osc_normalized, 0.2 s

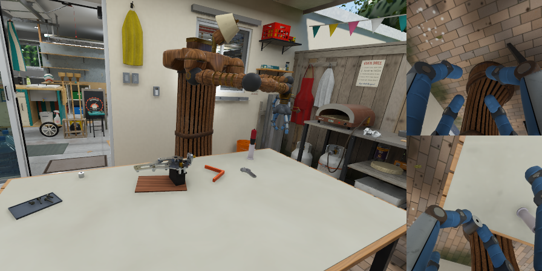R 578 191 224, 0 0 -100, -68 -74 0, 20, tips 0 -19 178, 115 0 177, 0 20 178, -116 0 177. L 386 611 294, -14 0 -99, 99 8 -14, 61, tips 0 40 179, 41 0 179, 0 -40 179, -41 0 179. Base. Camera 1142 -1274 540, -64 71 -27, 73 68 7

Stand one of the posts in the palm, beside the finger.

[0.002, 0.005, 0.197, 0.000, 0.000, 0.000, 0.95, 0.000, 0.000, 0.000, 0.000, 0.000, 0.000, 0.000, 0.000, 0.000, 0.000, 0.000, 0.000, 0.000, 0.000, 0.000, 0.000, 0.000, 0.000, 0.38, 0.000, 0.000, 0.000, 0.000, 0.000, 0.000, 0.000, 0.000, 0.000, 0.000, 0.000, 0.000, 0.000, 0.000, 0.000]
